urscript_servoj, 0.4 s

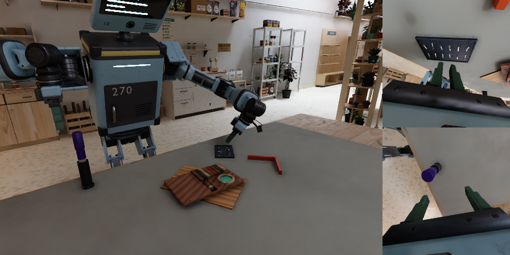R joints 118 77 -87 134 -81 96 -29, 338 -331 282, 0 0 -100, 100 -7 0, 85. L joints 61 53 -49 81 93 -104 58, 405 361 72, -46 -34 -82, 60 -80 0, 16. Torso joints 458. Base. Camera 1143 -336 472, -80 51 -31, 55 83 -3
servoj([2.0581, 1.3481, -1.5185, 2.3351, -1.4200, 1.6826, -0.5017]) # right
rq_move(57) # right
servoj([1.0704, 0.9317, -0.8594, 1.4188, 1.6190, -1.8124, 1.0103]) # left
rq_move(218) # left
set_torso([0.458])
set_base([0.000, 0.000, 0.0000])

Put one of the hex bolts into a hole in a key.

servoj([1.0356, 0.8415, -0.8144, 1.0885, 1.7829, -1.8491, 0.9825]) # left
